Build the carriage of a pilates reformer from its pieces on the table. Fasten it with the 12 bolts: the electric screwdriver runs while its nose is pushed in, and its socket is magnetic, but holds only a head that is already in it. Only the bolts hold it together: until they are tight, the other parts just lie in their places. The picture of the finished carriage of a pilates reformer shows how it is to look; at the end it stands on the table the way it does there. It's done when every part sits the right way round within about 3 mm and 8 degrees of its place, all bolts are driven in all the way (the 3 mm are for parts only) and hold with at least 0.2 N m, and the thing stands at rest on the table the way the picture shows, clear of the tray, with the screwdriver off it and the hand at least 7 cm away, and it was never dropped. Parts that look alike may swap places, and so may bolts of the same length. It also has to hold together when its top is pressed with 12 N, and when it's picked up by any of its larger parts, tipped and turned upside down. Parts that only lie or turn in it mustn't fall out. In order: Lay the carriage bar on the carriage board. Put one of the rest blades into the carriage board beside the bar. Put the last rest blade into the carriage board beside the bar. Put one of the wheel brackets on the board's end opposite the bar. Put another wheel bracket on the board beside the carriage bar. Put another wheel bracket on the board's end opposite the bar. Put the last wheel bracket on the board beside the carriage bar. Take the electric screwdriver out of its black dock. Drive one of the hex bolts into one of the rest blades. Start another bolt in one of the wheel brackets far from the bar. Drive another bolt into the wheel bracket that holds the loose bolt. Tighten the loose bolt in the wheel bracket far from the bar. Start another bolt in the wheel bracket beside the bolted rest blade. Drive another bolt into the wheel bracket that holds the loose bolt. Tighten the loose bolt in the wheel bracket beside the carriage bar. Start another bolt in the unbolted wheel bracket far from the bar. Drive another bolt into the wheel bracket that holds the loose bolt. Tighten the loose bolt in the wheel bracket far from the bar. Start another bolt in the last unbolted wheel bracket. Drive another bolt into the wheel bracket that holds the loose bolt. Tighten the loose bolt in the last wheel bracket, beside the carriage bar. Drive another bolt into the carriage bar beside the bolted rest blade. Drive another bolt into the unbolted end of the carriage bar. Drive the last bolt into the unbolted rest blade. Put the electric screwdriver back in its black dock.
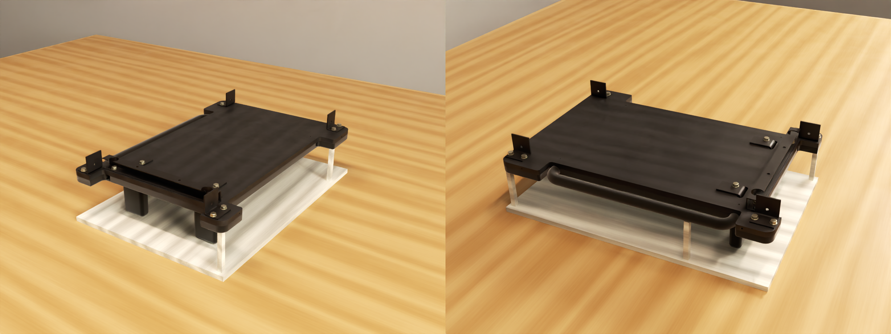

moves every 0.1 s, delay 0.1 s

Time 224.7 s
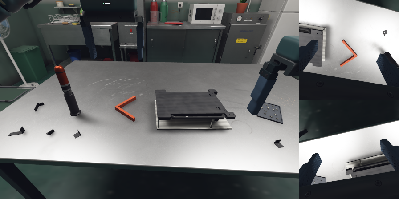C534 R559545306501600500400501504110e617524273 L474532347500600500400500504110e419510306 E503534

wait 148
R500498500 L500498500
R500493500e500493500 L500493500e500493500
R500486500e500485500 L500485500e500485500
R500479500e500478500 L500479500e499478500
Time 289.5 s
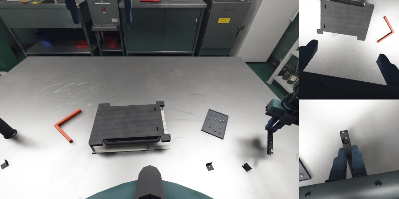C544 R615626339501600501587500451011e624544268 L467529347500600500400500499110e415506303 E500544

R450493510499493501500
R451492510500492500500
R450493508500492500500
R450494508500492501500
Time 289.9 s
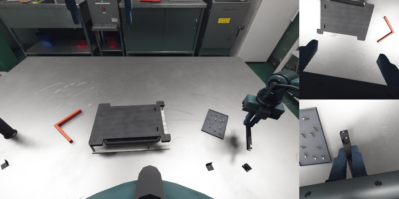C544 R591623344500600501593500463011e619543278 L467529347499600500400499499110e415506303 E500544

R449494511500492501500
R450493512500493500500
R450492511500493500500e477495528
R450491511500492500500 Le500500500
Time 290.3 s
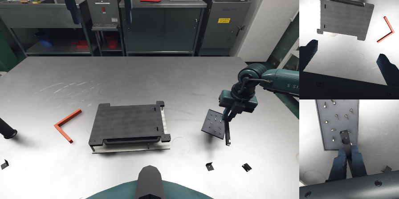C544 R568621348500600501596500474011e611543290 L467530347499600500400499499110e414507303 E500544

R453493511500492501500e474497526
R453495510499492501500 Le503503499
R452493511500493500500e469496526
R450495509500493500500
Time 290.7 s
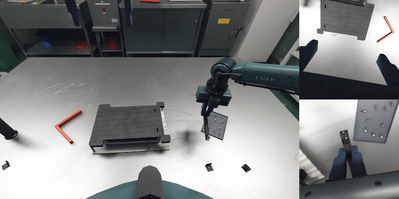C544 R547617352500600500599500485011e598542301 L467529347499600500400499499110e415506303 E500544

R450491512501492500500
R450494510500492500500
R449493510500492500500
R450493511500493500500
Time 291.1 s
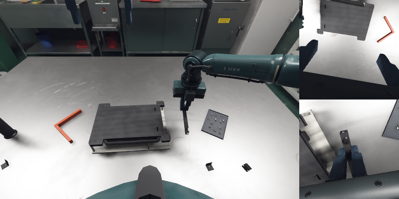C544 R525614357500600500600500497011e582541310 L467529347499600500400499499110e415506303 E500544

R450492512501493500500
R458499510501493500500
R470510506500495500500
R482518503
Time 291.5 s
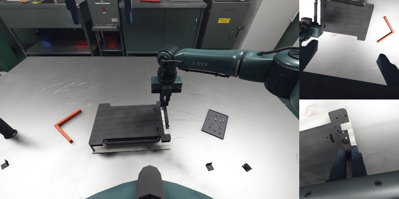C544 R507614361500600500600500506011e565543315 L467529347500600500400500499110e415506303 E500544

R493519502501499500500
R498515500
hold
R500502500
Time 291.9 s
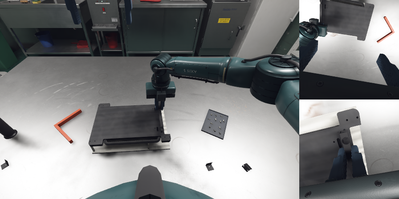C544 R505620361500600501600500507011e562547315 L467529347500600500400500499110e415506303 E500544

hold
R501500500
hold
hold
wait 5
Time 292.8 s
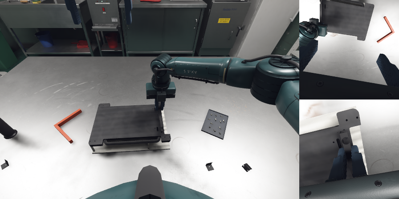C544 R505620361500600501600500507011e562547315 L467529347500600500400500499110e415506303 E500544

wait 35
R500502501
R500504501
R500505501
R501505502
R501504501
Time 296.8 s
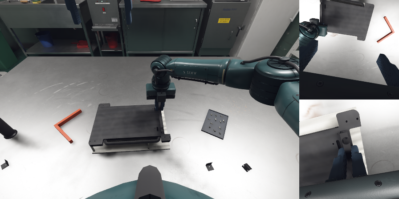C544 R505622362500600501600500507011e561548315 L467529347500600500400500499110e415506303 E500544

R500503500
R500503499
R500503499
R500503498
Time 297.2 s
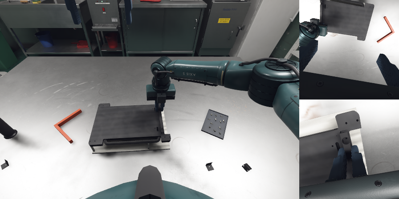C544 R505623362500600501600500507011e561548315 L467529347500600500400500499110e415506303 E500544

R500500500
hold
hold
hold
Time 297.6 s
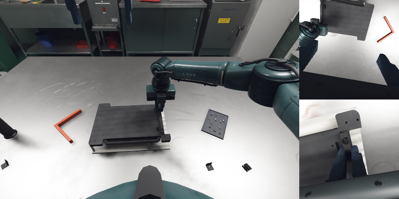C544 R505623362500600501600500507011e561548315 L467529347500600500400500499110e415506303 E500544

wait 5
R500501499
R500502498
R500503499
R499504500
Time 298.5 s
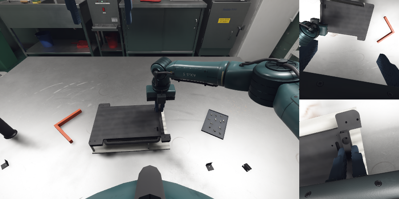C544 R505623361500600501600500507011e562548315 L467529347500600500400500499110e415506303 E500544

R499504501
R499504502
hold
R500503502
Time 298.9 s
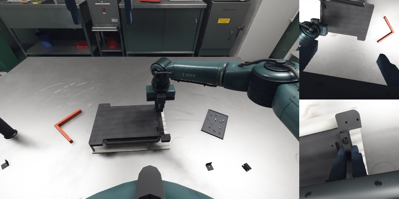C543 R505623362500600501600500507011e561549315 L467529347500600500400500499110e415506303 E500544

R501503502
R502503502500499500500
R502503501
R502503500500499500500
hold
R501503501500498499500
